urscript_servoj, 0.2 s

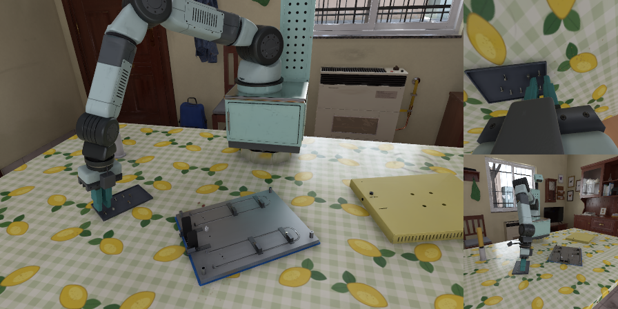R joints 44 64 14 87 -45 28 -62, 452 -379 793, 4 -19 -98, 90 -43 12, 14. Camera 1001 154 1282, -85 -25 -46, -26 96 -4
servoj([0.7682, 1.1162, 0.2433, 1.5178, -0.7932, 0.4923, -1.0902])
rq_move(216)

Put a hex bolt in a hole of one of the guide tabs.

servoj([0.7523, 1.1266, 0.2243, 1.5072, -0.7739, 0.4938, -1.0394])
